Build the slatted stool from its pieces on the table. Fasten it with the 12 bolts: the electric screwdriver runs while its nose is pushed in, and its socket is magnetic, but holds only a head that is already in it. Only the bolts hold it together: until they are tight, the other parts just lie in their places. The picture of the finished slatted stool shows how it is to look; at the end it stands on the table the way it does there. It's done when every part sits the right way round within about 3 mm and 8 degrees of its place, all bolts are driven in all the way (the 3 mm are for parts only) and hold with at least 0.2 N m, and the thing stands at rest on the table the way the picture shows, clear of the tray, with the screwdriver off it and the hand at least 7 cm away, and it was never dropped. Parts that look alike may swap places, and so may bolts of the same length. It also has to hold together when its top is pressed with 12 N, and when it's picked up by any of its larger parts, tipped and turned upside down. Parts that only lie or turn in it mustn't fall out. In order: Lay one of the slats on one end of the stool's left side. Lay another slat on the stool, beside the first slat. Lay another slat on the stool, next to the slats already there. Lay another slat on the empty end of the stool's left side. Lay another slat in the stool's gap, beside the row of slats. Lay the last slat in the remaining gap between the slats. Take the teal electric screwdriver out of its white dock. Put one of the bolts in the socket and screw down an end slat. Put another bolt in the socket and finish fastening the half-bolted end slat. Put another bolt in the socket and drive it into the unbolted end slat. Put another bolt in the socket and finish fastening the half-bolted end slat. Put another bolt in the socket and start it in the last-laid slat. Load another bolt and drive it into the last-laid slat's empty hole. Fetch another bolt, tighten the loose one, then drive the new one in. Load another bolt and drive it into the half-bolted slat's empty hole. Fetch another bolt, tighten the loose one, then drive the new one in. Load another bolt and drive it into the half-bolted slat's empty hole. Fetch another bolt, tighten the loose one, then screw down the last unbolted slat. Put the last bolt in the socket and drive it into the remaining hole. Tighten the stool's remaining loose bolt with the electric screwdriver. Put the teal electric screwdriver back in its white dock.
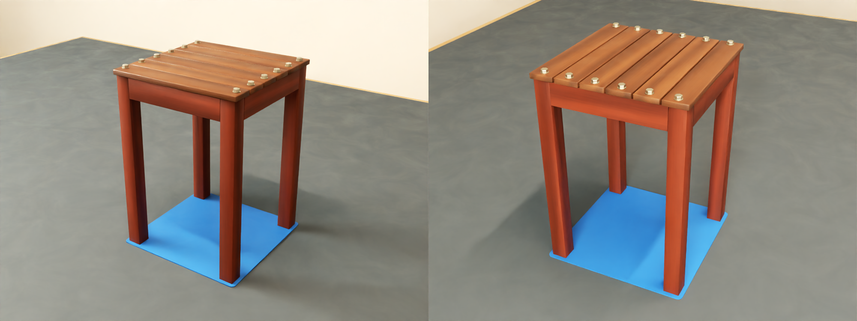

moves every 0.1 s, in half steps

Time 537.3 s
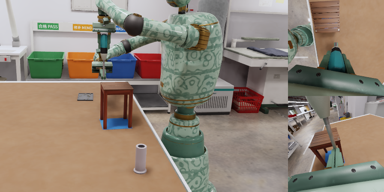C517 R450597651519534408402500480001e472570766 L450558651500600500400500500034e489523593

L500496500500490500500
hold
hold
hold
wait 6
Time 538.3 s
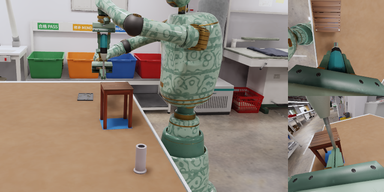C517 R450597651519534408402500480001e472570766 L450558651500600500400500499034e489523593

hold
hold
hold
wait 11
R500500500502500501514
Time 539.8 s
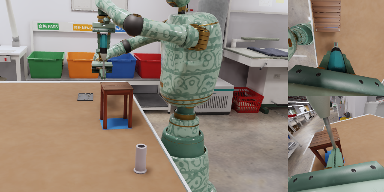C517 R450597651519534408402500480001e472570766 L450558651500600500400500499034e489523593

R500500500502500501508
R502500501500500500500
hold
hold
